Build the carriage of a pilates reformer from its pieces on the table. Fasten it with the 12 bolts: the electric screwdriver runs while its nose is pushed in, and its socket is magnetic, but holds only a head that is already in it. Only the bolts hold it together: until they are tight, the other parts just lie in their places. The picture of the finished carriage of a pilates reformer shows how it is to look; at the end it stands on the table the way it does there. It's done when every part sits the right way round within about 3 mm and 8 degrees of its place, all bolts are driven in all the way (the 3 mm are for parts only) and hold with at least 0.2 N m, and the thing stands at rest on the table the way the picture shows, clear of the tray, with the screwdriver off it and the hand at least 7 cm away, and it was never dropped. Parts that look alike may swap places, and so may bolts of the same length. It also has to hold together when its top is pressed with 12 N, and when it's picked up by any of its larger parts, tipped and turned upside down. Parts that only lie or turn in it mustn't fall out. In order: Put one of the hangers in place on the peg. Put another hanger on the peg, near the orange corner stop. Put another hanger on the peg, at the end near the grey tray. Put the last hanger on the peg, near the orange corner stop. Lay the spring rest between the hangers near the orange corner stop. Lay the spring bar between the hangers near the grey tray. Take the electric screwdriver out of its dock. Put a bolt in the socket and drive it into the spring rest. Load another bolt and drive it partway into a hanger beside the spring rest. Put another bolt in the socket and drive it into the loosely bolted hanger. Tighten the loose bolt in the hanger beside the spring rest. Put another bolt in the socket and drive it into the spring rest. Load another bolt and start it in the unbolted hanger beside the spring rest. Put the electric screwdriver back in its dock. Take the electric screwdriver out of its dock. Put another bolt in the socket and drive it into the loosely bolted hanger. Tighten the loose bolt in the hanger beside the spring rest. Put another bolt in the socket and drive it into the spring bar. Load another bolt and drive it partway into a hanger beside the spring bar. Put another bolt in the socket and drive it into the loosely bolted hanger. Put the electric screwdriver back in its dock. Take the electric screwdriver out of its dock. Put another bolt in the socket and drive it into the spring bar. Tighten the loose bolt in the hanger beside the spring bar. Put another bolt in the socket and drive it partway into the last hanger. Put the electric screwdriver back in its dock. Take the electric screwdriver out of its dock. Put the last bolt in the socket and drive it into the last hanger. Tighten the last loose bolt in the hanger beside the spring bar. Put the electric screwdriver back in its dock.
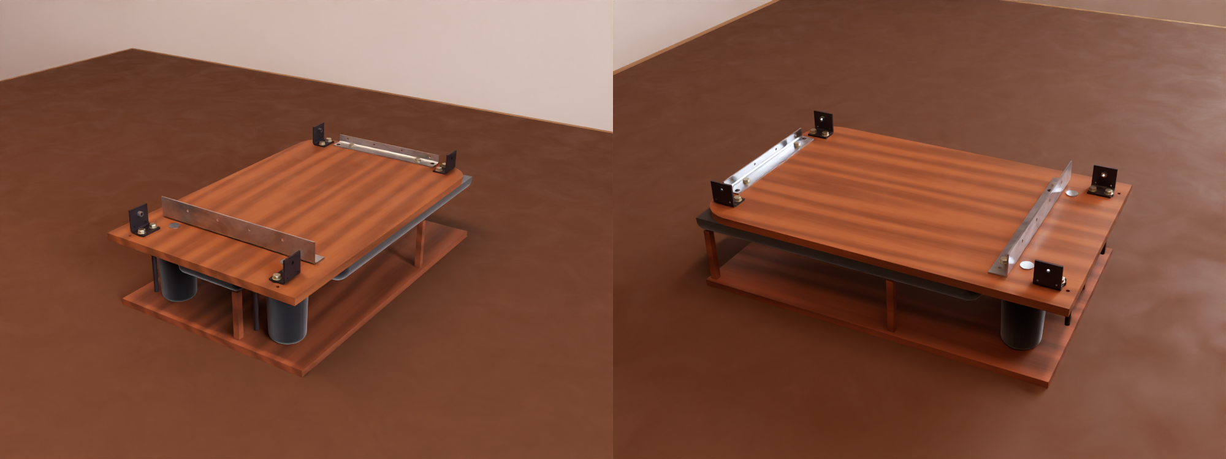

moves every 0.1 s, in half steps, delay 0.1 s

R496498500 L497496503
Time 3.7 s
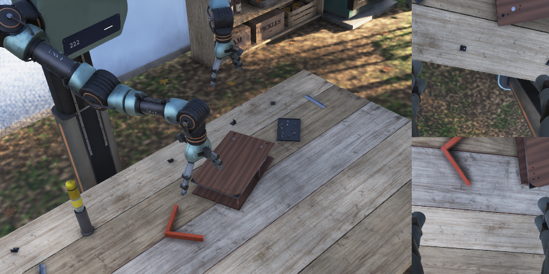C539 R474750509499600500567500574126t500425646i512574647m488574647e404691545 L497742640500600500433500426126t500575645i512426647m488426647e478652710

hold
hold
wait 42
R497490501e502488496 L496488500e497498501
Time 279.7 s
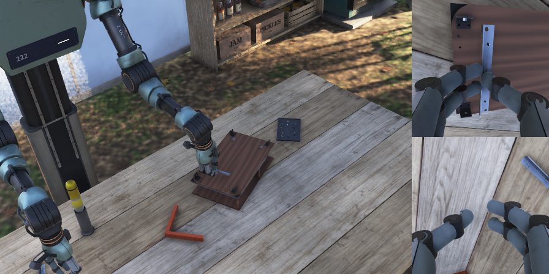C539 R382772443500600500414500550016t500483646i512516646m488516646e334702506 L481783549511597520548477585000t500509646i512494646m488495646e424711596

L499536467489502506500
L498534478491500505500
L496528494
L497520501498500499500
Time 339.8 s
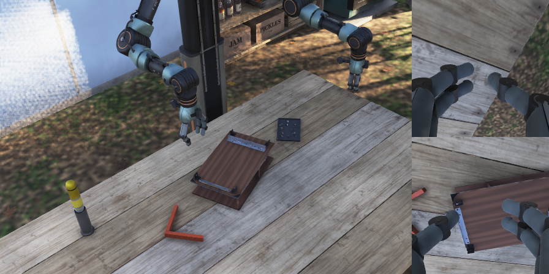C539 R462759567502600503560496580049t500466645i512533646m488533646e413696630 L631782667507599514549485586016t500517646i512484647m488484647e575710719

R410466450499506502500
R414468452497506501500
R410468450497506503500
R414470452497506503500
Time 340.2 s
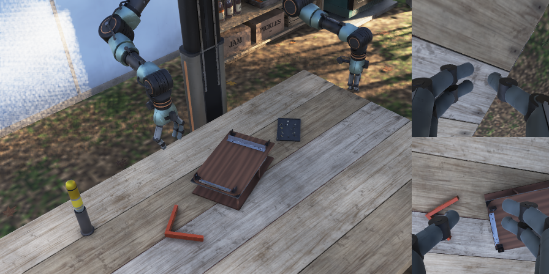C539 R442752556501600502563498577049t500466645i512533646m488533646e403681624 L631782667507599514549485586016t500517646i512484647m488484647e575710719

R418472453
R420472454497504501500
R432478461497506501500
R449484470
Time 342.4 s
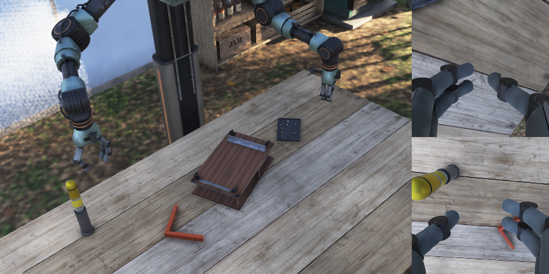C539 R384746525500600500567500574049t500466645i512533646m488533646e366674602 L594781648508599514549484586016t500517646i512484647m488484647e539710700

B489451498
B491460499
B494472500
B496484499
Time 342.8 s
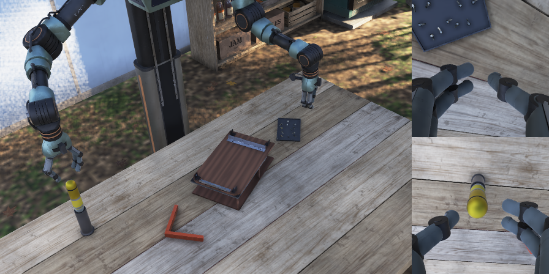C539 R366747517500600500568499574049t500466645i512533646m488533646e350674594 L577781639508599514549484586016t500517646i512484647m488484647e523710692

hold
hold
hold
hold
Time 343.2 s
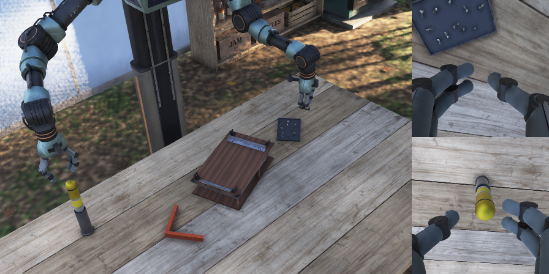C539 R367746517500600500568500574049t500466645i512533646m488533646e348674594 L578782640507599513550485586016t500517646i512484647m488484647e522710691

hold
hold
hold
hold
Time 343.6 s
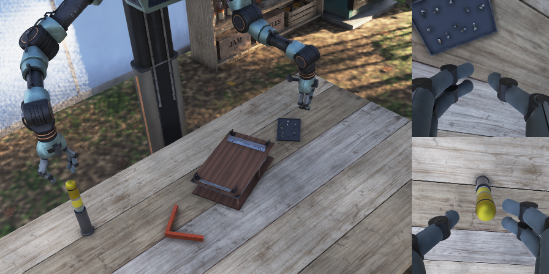C539 R365747517500600500568500573049t500466645i512533646m488533646e348674594 L577781639508599514550484585016t500517646i512484647m488484647e522710691

hold
hold
L499498502
hold
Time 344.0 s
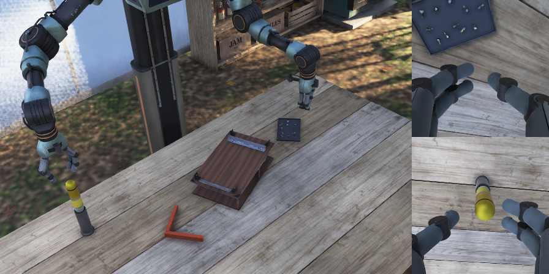C539 R366746517500600500568500574049t500466645i512533646m488533646e348674594 L577782639507599513550485586016t500517646i512484647m488484647e522710691

hold
hold
hold
hold
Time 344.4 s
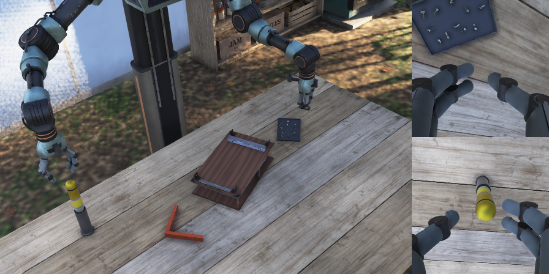C539 R366746517500600500568500574049t500466645i512533646m488533646e348674594 L577782639507599513550485585016t500517646i512484647m488484647e522710691

hold
hold
hold
hold
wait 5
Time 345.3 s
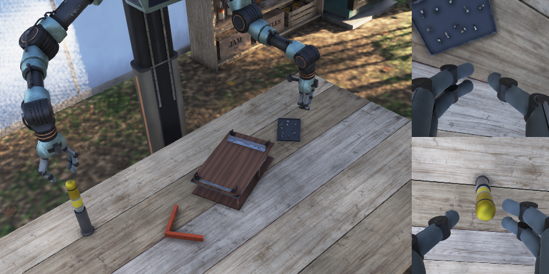C539 R366746517500600500568500574049t500466645i512533646m488533646e348674594 L577782639507599513550485585016t500517646i512484647m488484647e522710691

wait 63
R507504503
R518516499
R520534498500498500500
R516550498
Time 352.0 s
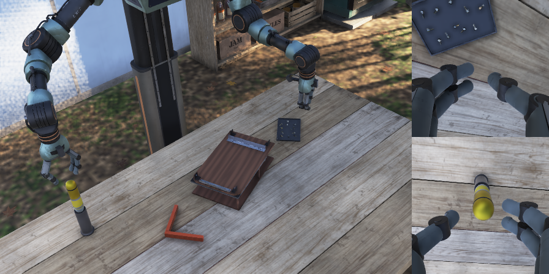C539 R368749516500600500568500574049t500466645i512533646m488533646e350677594 L577782639507599513550485585016t500517646i512484647m488484647e522710691

R511560500
R504564502497500501500
R500566504
R500566504
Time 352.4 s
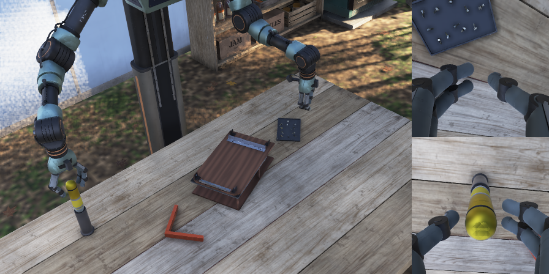C539 R370765516500600500567500574049t500466645i512533646m488533646e361687593 L577782639507599513550485585016t500517646i512484647m488484647e522710691

R500558504
R501544503
R501526503
hold
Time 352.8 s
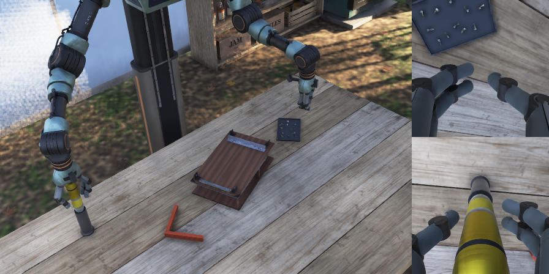C539 R370776516500600500567500574049t500466645i512533646m488533646e368691592 L577782639507599513550485585016t500517646i512484647m488484647e522710691

hold
R498496504
hold
hold
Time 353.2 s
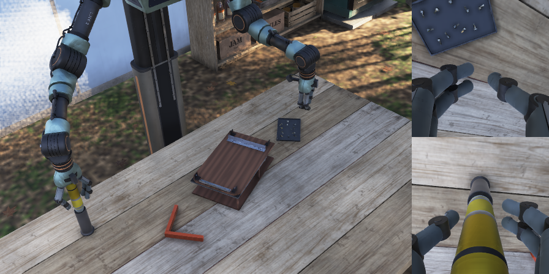C539 R370776516500600500567501574049t500466645i512533646m488533646e368691592 L577782639507599513550485585016t500517646i512484647m488484647e521710691

hold
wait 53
R498498504
R499502502
R501506503
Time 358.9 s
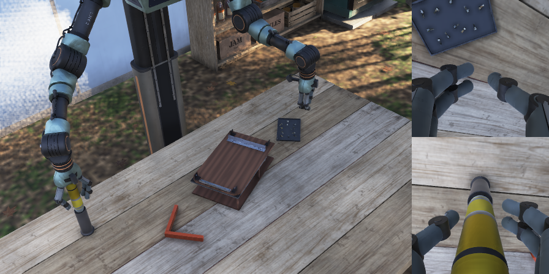C539 R370776516500600500567501574049t500466645i512533646m488533646e369691592 L577782639507599513550485585016t500517646i512484647m488484647e522710691

R503506503
R500504504t500505500i500495500m500495500
R500500504
Rt500505500
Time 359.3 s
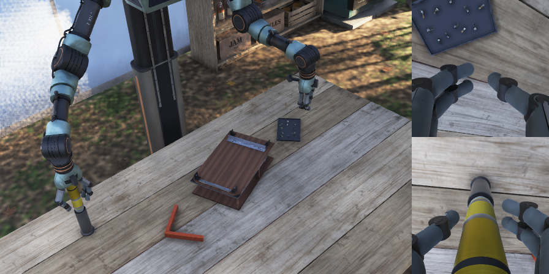C539 R370778516500600499567501574045t500469645i512531646m488531646e370691591 L577782639507599513550485585016t500517646i512484647m488484647e522710691

Rt500505500i500495500m500495500
Rt500505500
Rt500505500i500496500m500495500
Rt500505500i500496500m500496500
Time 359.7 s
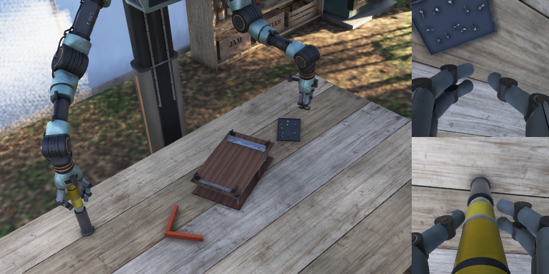C539 R370778516500600499567501574034t500475645i512525646m488525646e370691591 L577782639507599513550485585016t500517646i512484647m488484647e522710691

Rt500499500i500496500m500496500
Rt500499500i500496500m500496500
Ri500496500m500496500
Ri500496500m500495500
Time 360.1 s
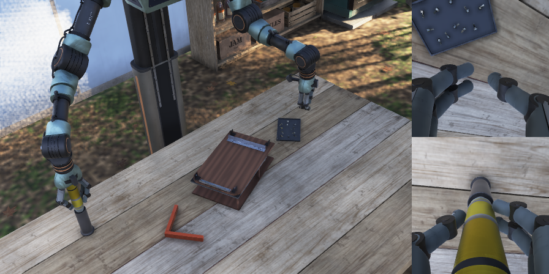C539 R370778516500600500567501574029t500475646i512520647m488520647e370691591 L577782639507599513550485585016t500517646i512484647m488484647e522710691

Rt500505499i500498499m500497499
Rt500515495i500490497m500490497
Rt500525490i500483493m500483493
Rt500527488i500480492m500480492
Rt500527488i500480492m500479492
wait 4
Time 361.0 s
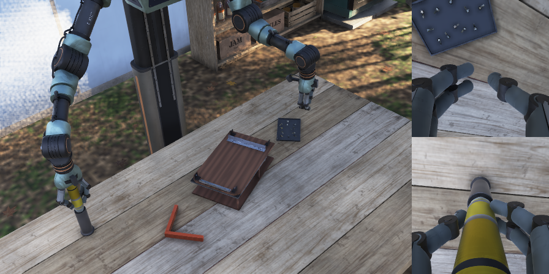C539 R370778516500600500567501574024t500478645i512519646m488519646e370691591 L577782639507599513550485585016t500517646i512484647m488484647e522710691

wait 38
R501496503
R501486503
R501476503
R499466502500500500500
R498452504
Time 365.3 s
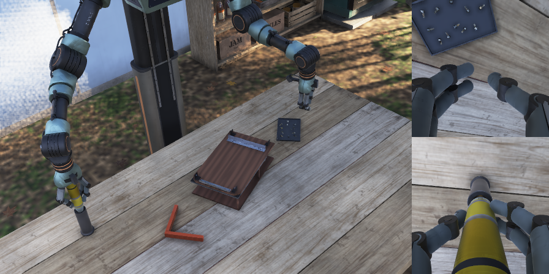C539 R370775516500600500567500574024t500478645i512519646m488519646e367691592 L577782639507599514550485585016t500517646i512484647m488484647e522710691

R498438504
R500434504
R501430503
R500432504
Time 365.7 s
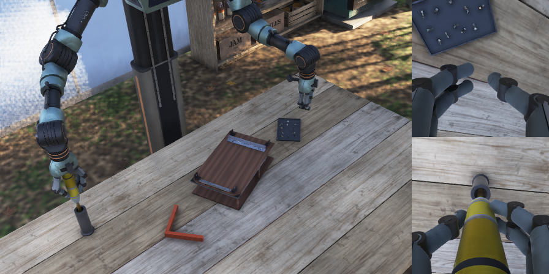C539 R370761516499600500567501574024t500478645i512519646m488519646e359686594 L577782639507599514550485585016t500517646i512484647m488484647e522710691

R500432504
R500438504
R500450504
R501466503
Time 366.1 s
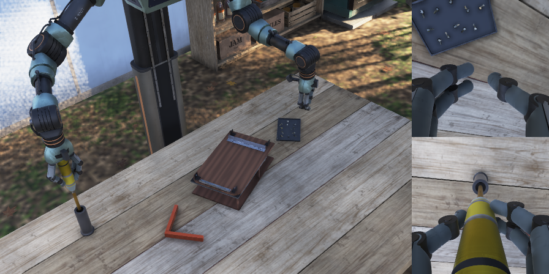C539 R370749516499600500567501574024t500478645i512519646m488519646e352679593 L577782639507599514550485585016t500517646i512484647m488484647e522710691

R500482504
hold
R498494504
hold
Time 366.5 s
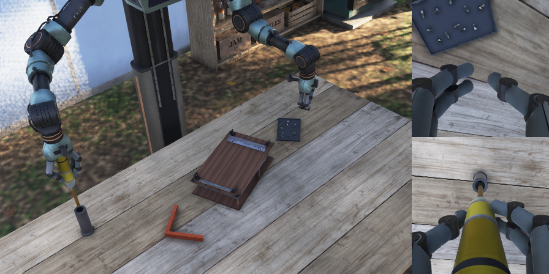C539 R370748516500600500567500574024t500478645i512519646m488519646e352678593 L577782639507599514550485585016t500517646i512484647m488484647e522710691

hold
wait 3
Lt500506502i500494502m500494502
Lt500523506i500477505m500477505
Lt500541504i500462503m500462503
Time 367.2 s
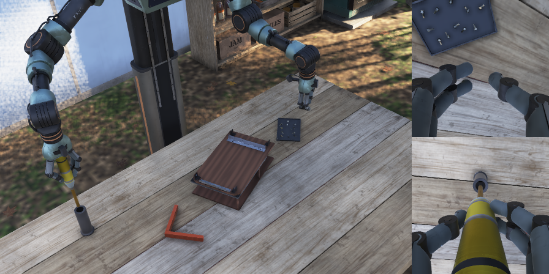C539 R370747516499600500567500574024t500478645i512519646m488519646e352678593 L577782639507599514550485585032t500525649i512476649m488476650e522710691

Lt500548498i500451498m500452498
Lt500533495i500463495m500463495
Lt500520494
hold
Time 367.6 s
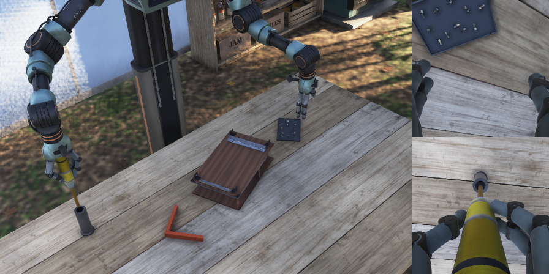C539 R370747516500600500567500574024t500478645i512519646m488519646e352678593 L577782639507599514550485585126t500572647i512429648m488429648e522710691

Li500497499m500497499
Lt500501500
hold
hold
hold
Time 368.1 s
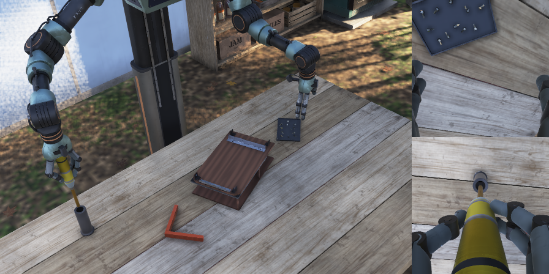C539 R370747516500600500567500574024t500478645i512519646m488519646e352678593 L577782639507599513550485585126t500576646i512426647m488426647e522710691

R500488504 L500492504e502490496
R500472504 L500478504e502476496
R500458504e505468498 L500464504e502462496
R500454504e507464499 L500458504e502458496
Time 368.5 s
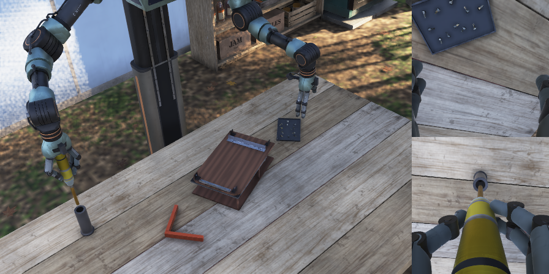C539 R370744516499600500567500574024t500478645i512519646m488519646e352675593 L577778639507599514550485585126t500576646i512426647m488426647e522708691

R500460504 L500464504e502462496
R500478504 L499482502
R500490504
hold
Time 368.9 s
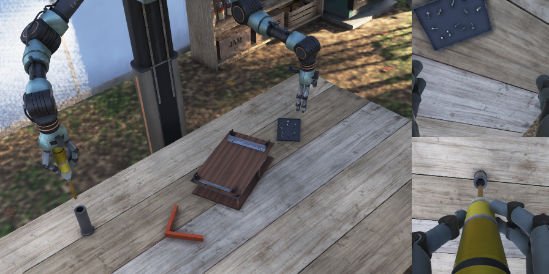C539 R370738516500600500567500574024t500478645i512519646m488519646e352669593 L577773639507599514550485585126t500576646i512426647m488426647e522701691

L501496503
hold
hold
hold
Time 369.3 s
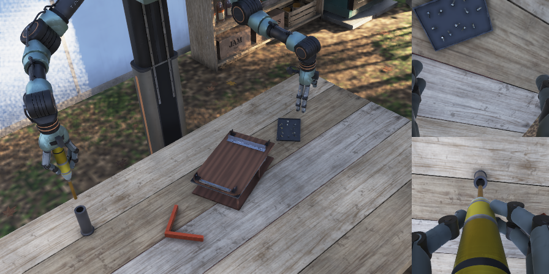C539 R370738516499600500567500574024t500478645i512519646m488519646e352669593 L577772639507599513550485585126t500576646i512426647m488426647e521701691

hold
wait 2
L491504507497498501500t500491500i500508500m500508500
L474512515497492501500t500493501i500502500m500501500
L453526524495486502500t500495501i500503501m500503501
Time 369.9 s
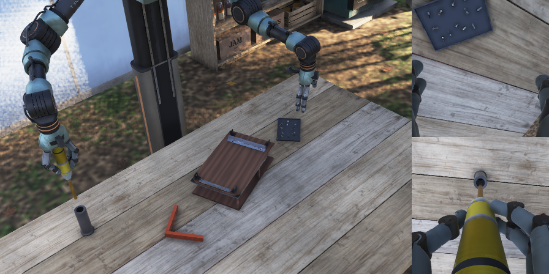C539 R370738516499600500567500574024t500478645i512519646m488519646e352669593 L575773640507599513548485586122t500570646i512431647m488431647e520703693

L436540530492480503500t500494502i500505502m500506502
L423552535490476504500i500507502
L420558536488474504500t500495501m500505501
L423560535488474504500
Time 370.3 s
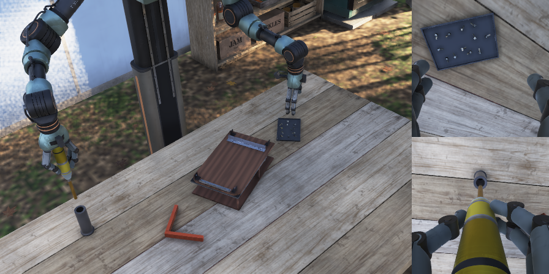C539 R370738516499600500567500574024t500478645i512519646m488519646e352669593 L561783646503600507534492594111t500564648i512435649m488436649e508709704

L422562531490476502500t500498500i500502500m500501500
L437552522493482501500m500502500
L456542517495486502500t500498500i500502500
L480524511496492500500t500497499i500502499m500502499
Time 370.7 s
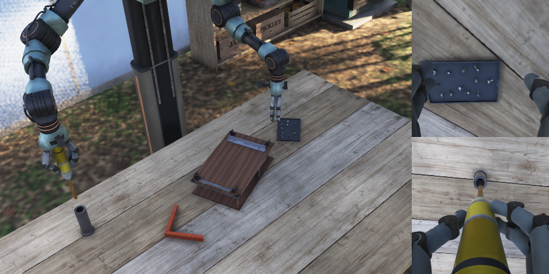C539 R370738516500600500567500574024t500478645i512519646m488519646e352669593 L546796651501600501519499598106t500561648i512438649m488438649e498712710

L492510508i500502499m500502499
Lt500497499i500503499m500503499
Lt500497500i500503500m500503500
Lt500506498i500496498m500496498
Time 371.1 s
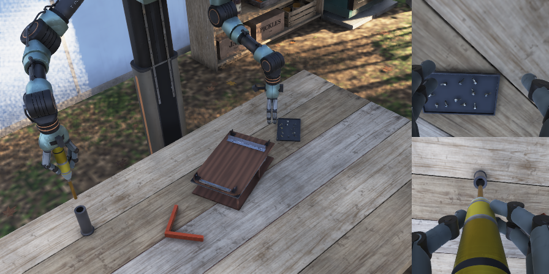C539 R370738516500600500567500574024t500478645i512519646m488519646e352669593 L544798652500600500516500599098t500557647i512442648m488442648e498712711

hold
Li500496499m500496499
hold
B502500500
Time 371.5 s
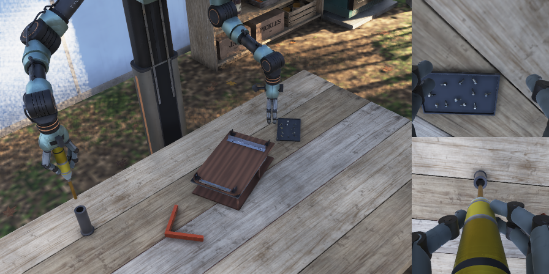C539 R370738516500600500567500574024t500478645i512519646m488519646e352669593 L544798652500600500516500599109t500564645i512437647m488437647e498712711

B511500501
B525500502
B535501502
B534501502
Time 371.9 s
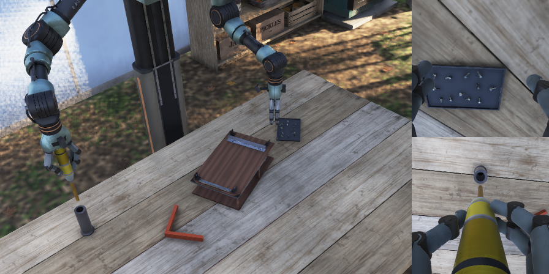C539 R375738510500600499567500574024t500478645i512519646m488519646e358669586 L549797646501600499516500599109t500564645i512437647m488437647e504712704

B524501502
hold
hold
hold
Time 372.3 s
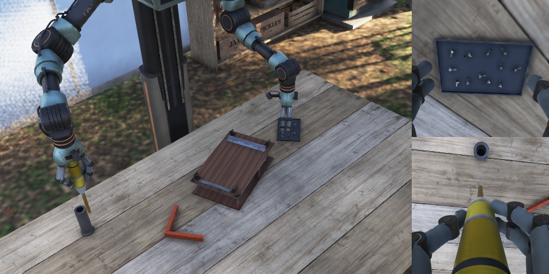C539 R382739502499600500567500575024t500478645i512519646m488519646e362668581 L555798640500600500516500599109t500564645i512437647m488437647e507712700

hold
hold
hold
hold
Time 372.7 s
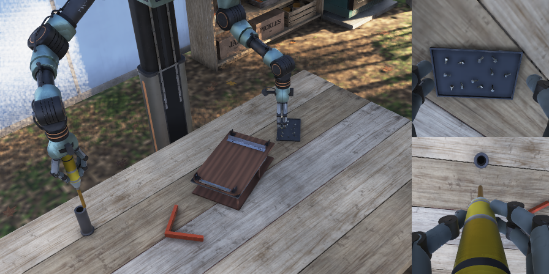C539 R381738504500600500567500575024t500478645i512519646m488519646e363669581 L554798642501600500516500599109t500564645i512437647m488437647e507712700

hold
hold
hold
R499494508 L498496504
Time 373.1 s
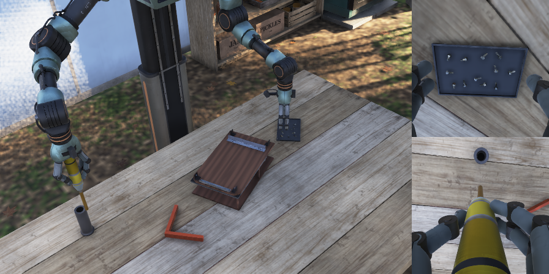C539 R381738504499600500567500575024t500478645i512519646m488519646e362669581 L554798642501600500516500599109t500564645i512437647m488437647e507712700

hold
hold
hold
hold
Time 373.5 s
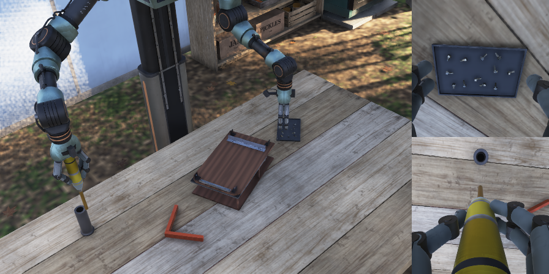C539 R382739503499600500567500575024t500478645i512519646m488519646e363669581 L554798641500600500516500599109t500564645i512437647m488437647e507712700

R498492506
hold
hold
L501500503
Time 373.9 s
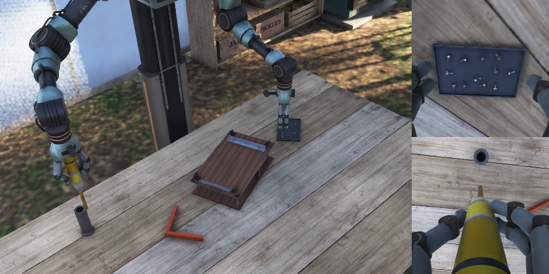C539 R381738504500600500567500575024t500478645i512519646m488519646e363669581 L554798641500600500516500599109t500564645i512437647m488437647e507712700

hold
hold
hold
hold
hold
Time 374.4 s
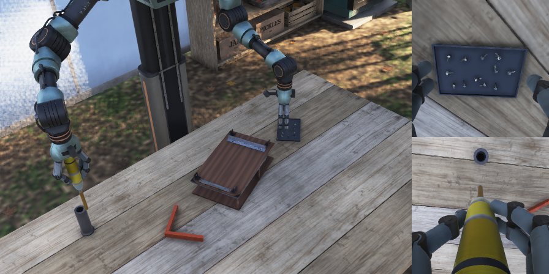C539 R381738504500600500567500575024t500478645i512519646m488519646e363669581 L554798641500600500516500599109t500564645i512437647m488437647e507712700

hold
hold
hold
hold
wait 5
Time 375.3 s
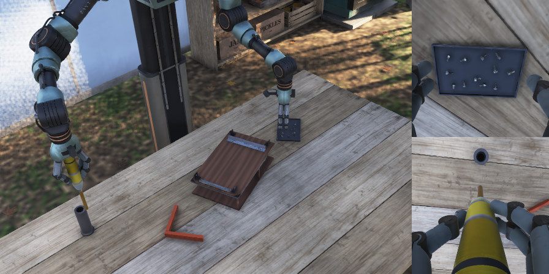C539 R381738504500600500567500575024t500478645i512519646m488519646e363669581 L554798641500600500516500599109t500564645i512437647m488437647e507712700

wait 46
L502500501500502500500t500492500i500507500m500506500
L502504496498508499500t500487500i500512500m500512500
L500508494496512498500i500512500m500511500
L501508492497514497500t500493500i500512500m500511500
L501508492497514497500i500512495m500512496
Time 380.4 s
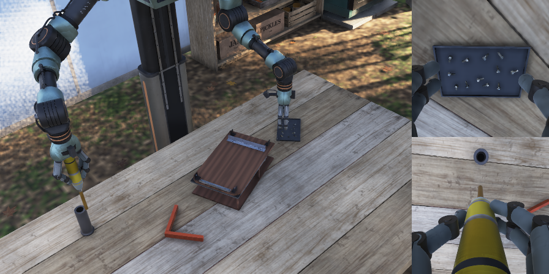C539 R381738504499600500567500575024t500478645i512519646m488519646e363669581 L554799640501600499522501598086t500552645i512449647m488448647e508712698

L500510494496514498500t500496500i500512491m500512493
L502510494496514498500t500494499i500513485m500513486
L503510493496514498500t500492495i500512488m500512487
L503510493496514498500t500491492i500511494m500511492
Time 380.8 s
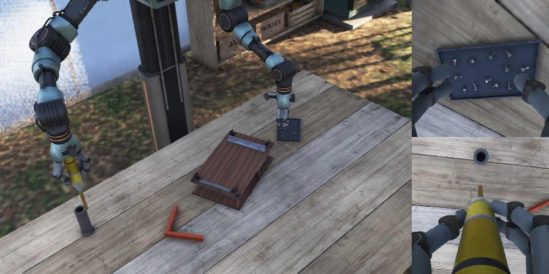C539 R381738504500600500567500575024t500478645i512519646m488519646e363669581 L555802637503600496533503595063t500546645i512467634m488466636e508712697

L503510493497512497500t500491489i500510498m500510497
L500508494496512498500t500488488i500512499m500511499
L500508494496514498500t500490492i500512500m500512500
L502510494496514498500t500493496i500511500m500512500
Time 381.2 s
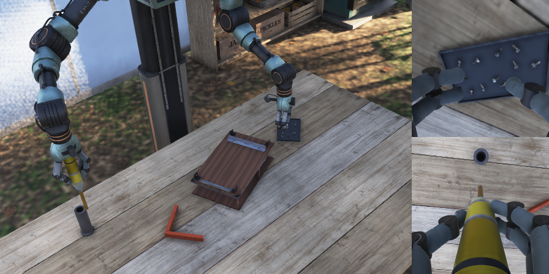C539 R381738504500600500567500575024t500478645i512519646m488519646e363669581 L555804635503600494542504591036t500532631i512480631m488478631e509711695

L500512494496512498500t500495499i500505500m500505500
L502510494496512498500t500495500i500504499m500505499
L502510494496512498500t500490501i500502500m500503500
L502508496498508499500t500492500i500501500m500501500
